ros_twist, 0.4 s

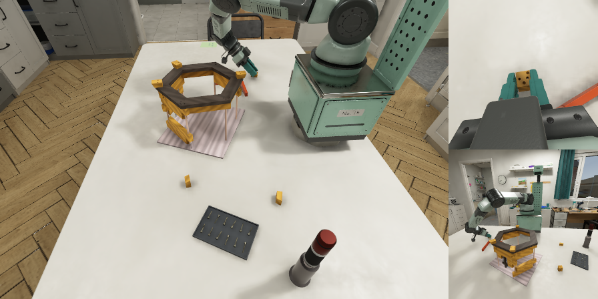R 182 -403 34, -66 22 -72, 31 95 0, 23. Camera 395 648 584, -4 -70 -72, -100 7 -1

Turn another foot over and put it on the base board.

twist: {linear: {x: -0.026, y: 0.003, z: 0.046}, angular: {x: 0.12, y: -0.53, z: 0.18}}
gripper: {position: 0.000}
